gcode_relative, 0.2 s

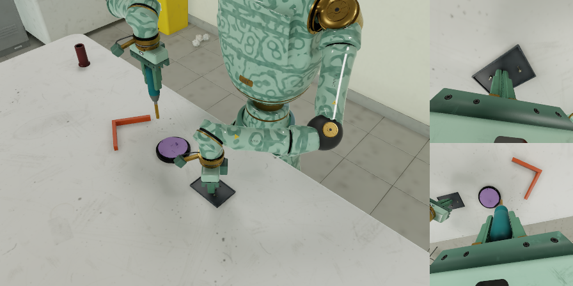R 480 -82 1002, 0 0 -100, 0 -100 0, 33. L 510 179 775, 0 0 -100, -75 -66 0, 2. Camera 989 649 1630, -51 -49 -71, -69 72 0

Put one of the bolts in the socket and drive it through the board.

T1 G91 G1 X-0.1 Y1.0 Z-0.2 A0.0 B0.0 C0.0 S22.9
T2 G91 G1 X0.0 Y0.0 Z0.0 A0.0 B0.0 C0.0 S4.4
